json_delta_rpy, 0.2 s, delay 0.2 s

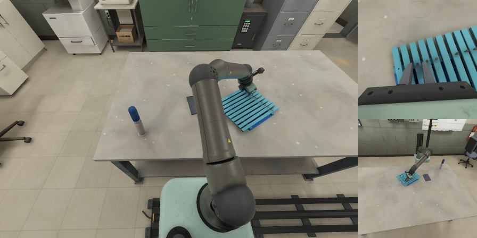R 655 -312 40, 20 -51 -84, -93 -36 0, 22. Base. Camera 5 149 673, 57 -1 -82, -2 -100 0

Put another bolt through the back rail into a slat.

{"arm": {"position": {"x": -10.0, "y": 23.4, "z": 17.1}, "rotation": {"roll": 1.0, "pitch": 2.8, "yaw": 3.3}, "grip": 0.16}}
